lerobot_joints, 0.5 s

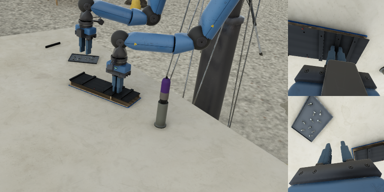R joints 21 5 100 0 -105 -37, 439 -353 96, 0 -1 -100, -28 96 -1, 30. L joints -34 16 75 0 -91 -123, 456 -39 37, 0 1 -100, -39 92 1, 10. Torso joints 725. Base. Camera 1216 1036 735, -57 -67 -48, -79 60 9
{"right_j1.pos": 20.8, "right_j2.pos": 5.0, "right_j3.pos": 100.3, "right_j4.pos": 0.1, "right_j5.pos": -105.2, "right_j6.pos": -37.4, "right_grip.pos": 32, "left_j1.pos": -34.1, "left_j2.pos": 16.3, "left_j3.pos": 74.8, "left_j4.pos": 0.0, "left_j5.pos": -91.5, "left_j6.pos": -123.0, "left_grip.pos": 11, "t1.pos": 725.1, "forward.pos": 0.0, "left.pos": 0.0, "turn_left.pos": 0.0}

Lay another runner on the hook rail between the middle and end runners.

{"right_j1.pos": 20.9, "right_j2.pos": 5.2, "right_j3.pos": 100.1, "right_j4.pos": 0.1, "right_j5.pos": -105.1, "right_j6.pos": -37.4, "right_grip.pos": 32, "left_j1.pos": -34.1, "left_j2.pos": 16.5, "left_j3.pos": 74.1, "left_j4.pos": 0.0, "left_j5.pos": -91.0, "left_j6.pos": -123.0, "left_grip.pos": 24, "t1.pos": 724.8, "forward.pos": -0.1, "left.pos": -0.2, "turn_left.pos": 0.0}
